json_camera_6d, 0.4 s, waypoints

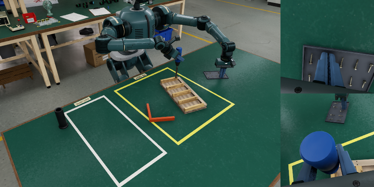R 244 -218 1293, 68 29 67, 48 53 -70, 35. L 551 -122 1423, 1 80 60, -100 -1 3, 2. Base. Camera 1535, -1 -80 -60
{"right": {"position": [0.244, -0.218, 1.293], "rotation": [0.557, -0.801, -0.220, 0.477, 0.525, -0.705], "gripper": 0.035}, "left": {"position": [0.551, -0.122, 1.423], "rotation": [-0.031, 0.598, -0.801, -0.999, -0.009, 0.033], "gripper": 0.002}, "base": [0.000, 0.000, 0.000]}

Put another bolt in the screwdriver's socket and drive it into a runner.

{"right": {"position": [0.244, -0.212, 1.299], "rotation": [0.555, -0.801, -0.222, 0.476, 0.526, -0.705], "gripper": 0.001}, "left": {"position": [0.551, -0.121, 1.424], "rotation": [-0.032, 0.599, -0.800, -0.999, -0.010, 0.033], "gripper": 0.000}, "base": [0.000, 0.000, 0.000]}
